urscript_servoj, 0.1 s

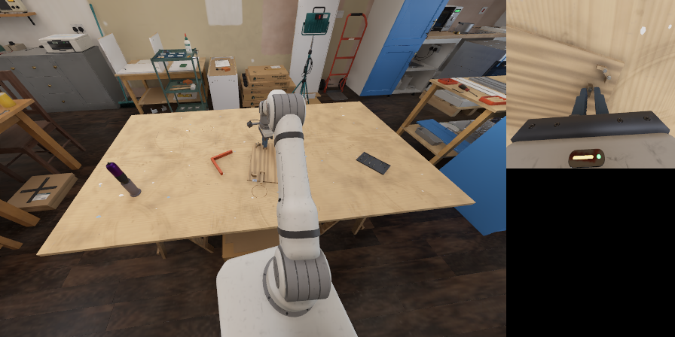R joints 11 52 70 0 58 79, 721 -124 42, 0 0 -100, 100 1 0, 13. Torso joints 405. Base. Head -14 48. Camera 0 130 675, 65 -17 -74, -25 -97 0
servoj([0.1855, 0.9099, 1.2245, -0.0005, 1.0077, 1.3728])
rq_move(225)
set_torso([0.405])
set_base([0.000, 0.000, 0.0000])
set_head([-0.2521, 0.8363])

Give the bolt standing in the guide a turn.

servoj([0.1851, 0.9143, 1.2168, 0.0001, 1.0116, 1.1997])
